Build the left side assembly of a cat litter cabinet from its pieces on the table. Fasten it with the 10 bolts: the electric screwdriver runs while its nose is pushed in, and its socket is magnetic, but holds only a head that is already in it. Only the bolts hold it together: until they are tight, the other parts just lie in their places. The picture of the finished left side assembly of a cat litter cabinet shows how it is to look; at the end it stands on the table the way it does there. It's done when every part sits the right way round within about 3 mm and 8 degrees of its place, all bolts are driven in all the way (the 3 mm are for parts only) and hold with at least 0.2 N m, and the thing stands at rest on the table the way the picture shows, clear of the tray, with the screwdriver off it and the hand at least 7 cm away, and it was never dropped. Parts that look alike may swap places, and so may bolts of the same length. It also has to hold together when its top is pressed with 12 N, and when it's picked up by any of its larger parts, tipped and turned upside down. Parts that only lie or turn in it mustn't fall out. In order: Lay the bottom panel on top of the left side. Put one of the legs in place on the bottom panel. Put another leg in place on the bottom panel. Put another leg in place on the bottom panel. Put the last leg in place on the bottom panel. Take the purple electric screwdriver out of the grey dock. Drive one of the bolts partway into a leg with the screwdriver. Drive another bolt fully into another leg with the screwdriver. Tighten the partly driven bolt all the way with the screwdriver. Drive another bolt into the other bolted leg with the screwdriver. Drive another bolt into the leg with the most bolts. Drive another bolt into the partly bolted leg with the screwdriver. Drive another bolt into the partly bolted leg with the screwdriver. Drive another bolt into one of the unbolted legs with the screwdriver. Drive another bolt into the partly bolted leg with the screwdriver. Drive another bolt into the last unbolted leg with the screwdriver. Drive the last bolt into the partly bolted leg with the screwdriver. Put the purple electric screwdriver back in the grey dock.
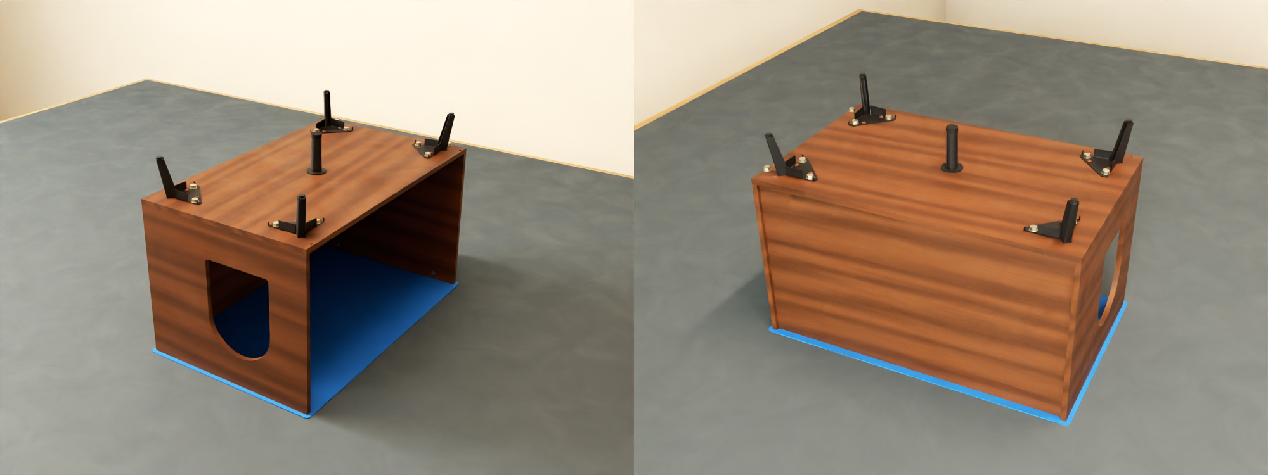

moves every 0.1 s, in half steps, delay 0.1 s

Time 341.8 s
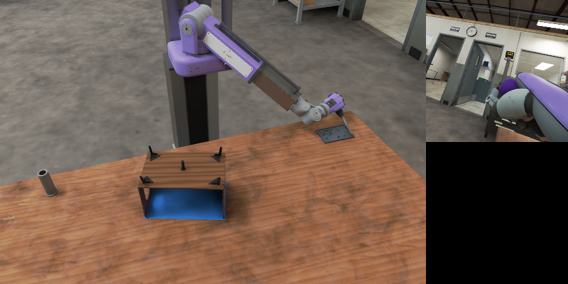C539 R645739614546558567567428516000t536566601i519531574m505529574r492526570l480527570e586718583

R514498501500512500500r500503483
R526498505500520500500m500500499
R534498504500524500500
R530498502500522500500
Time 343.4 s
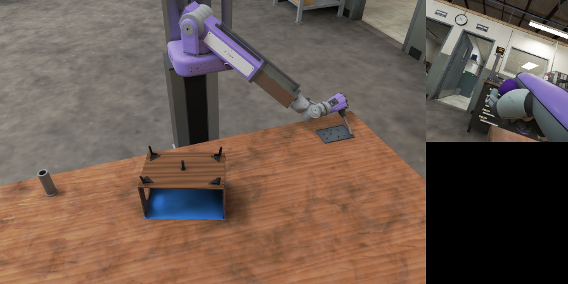C539 R653741614558561555568427509000t536565602i519531574m505528574r491526570l479527570e587719590

Rr500503484
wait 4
Rm500501499
hold
hold
R498496500
R498494502
R498492502m500500499
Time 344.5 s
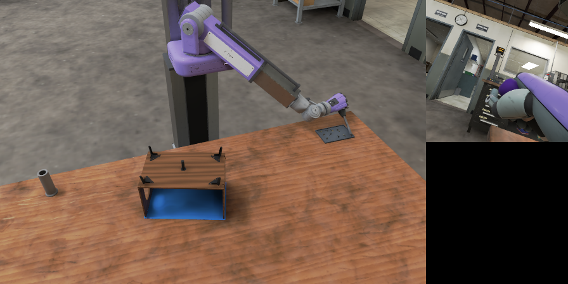C539 R653741614558560555568427509000t536565602i519531574m505529574r492526570l479527570e587719590

R498490502
R498480500504500502500
R498466498510500503500
R498458496514500503500
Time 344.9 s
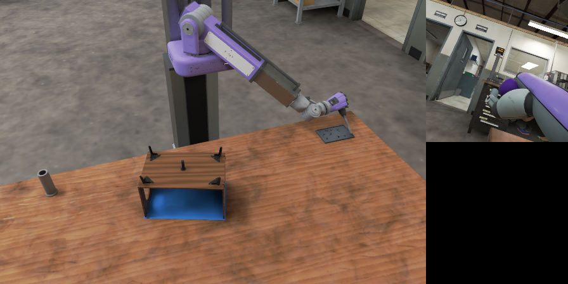C539 R653738614557559557569428507000t536565602i519531574m505529574r492526570l479527570e587716590

R498458494514500503500r501503483
R498470496i501501483
R498484498502500502500m500499499
R498494500500500500500
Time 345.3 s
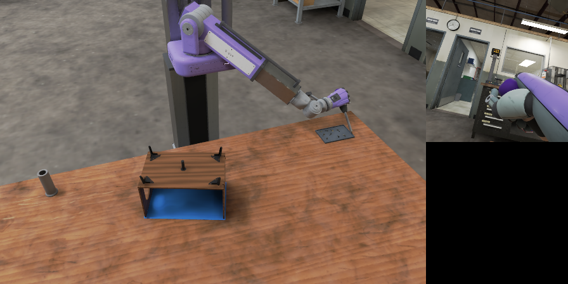C539 R653732614556555562570429501000t536565602i519532574m505529574r492526570l479527570e587712589

Rl504500482
Rr500503483
hold
hold
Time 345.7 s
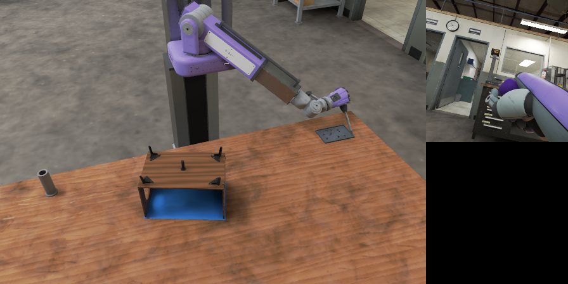C539 R653731614556555562570428500000t536565602i519532574m505529574r491526570l479527570e587713589

hold
Ri501500483m500500499
Rr499503483
Rl503500483
hold
hold
hold
Rm500501499
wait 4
Rr500503483
Ri500500483
Rm500500499
hold
hold
hold
Rm500499499
hold
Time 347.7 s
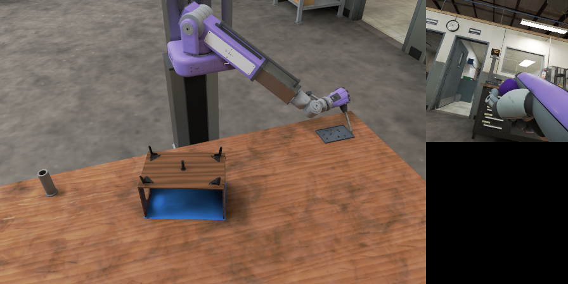C539 R653731614556555562570428500000t536565602i519532574m505529574r492526570l479527570e587713589

Ri501500483
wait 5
Rt498506496
hold
Rm501500499
Ri501500482
hold
R496494498
R496484500
R494472500m500501499
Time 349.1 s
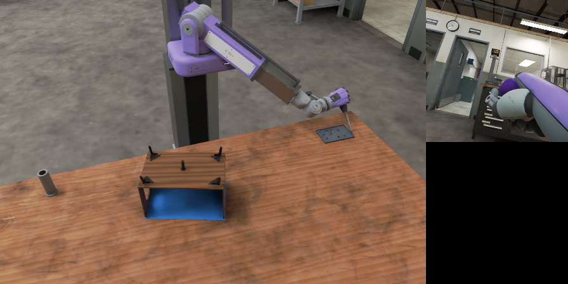C539 R653731614556555562570428500000t536566601i519532574m506529574r492526570l479527570e587712589

R485464491502502502500m499501499
R473464475504504502500
R458462460508506500500r501503483
R447460451510508499500
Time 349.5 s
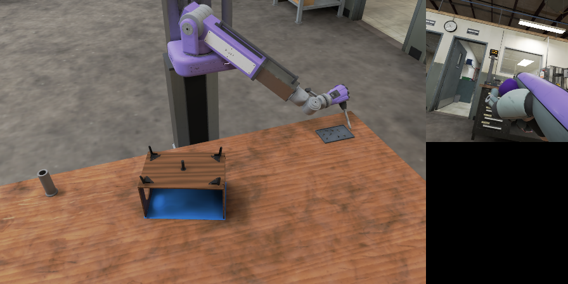C539 R649725611557554562570429497000t536566601i519532574m505529574r492526570l479527570e581707587

R437456439514510499500
R430454436516512499500
R424454432516512499500m500500499
R422454432516512499500r500503483
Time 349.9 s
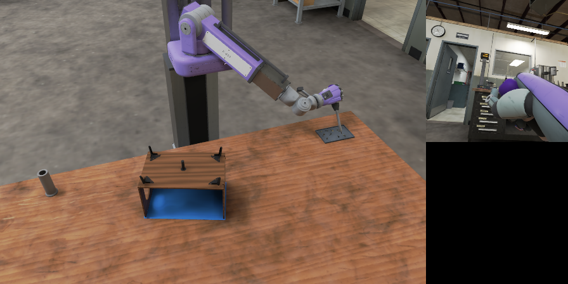C539 R636716598562546563569429484000t536566601i519532574m505529574r492526570l480527570e566701580

R420454430516512497500
R418454430516512497500m500499499
R418452432516510497500
R422452434516510497500
